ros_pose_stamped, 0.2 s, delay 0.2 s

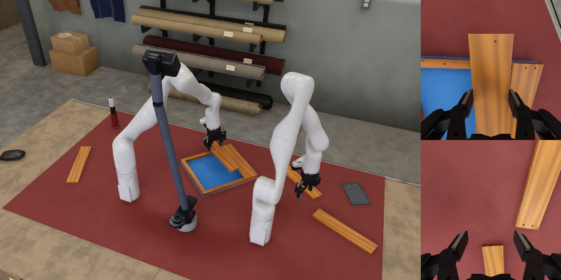R 327 -468 842, 1 0 -100, 87 -49 0, 77. L 487 47 843, 8 -7 -99, 78 -62 11, 59. Camera -997 -499 2074, 74 29 -60, 37 -93 1
right_pose: {position: {x: 0.3265, y: -0.4675, z: 0.8423}, orientation: {x: -0.862, y: -0.507, z: -0.004, w: 0.001}}
right_gripper: {position: 0.0773}
left_pose: {position: {x: 0.4870, y: 0.0475, z: 0.8434}, orientation: {x: 0.900, y: 0.433, z: 0.021, w: 0.051}}
left_gripper: {position: 0.0587}

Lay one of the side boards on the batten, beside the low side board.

right_pose: {position: {x: 0.2843, y: -0.5572, z: 0.8416}, orientation: {x: -0.849, y: -0.529, z: -0.001, w: 0.002}}
left_pose: {position: {x: 0.4731, y: 0.0055, z: 0.8304}, orientation: {x: 0.911, y: 0.408, z: 0.024, w: 0.057}}
left_gripper: {position: 0.0544}
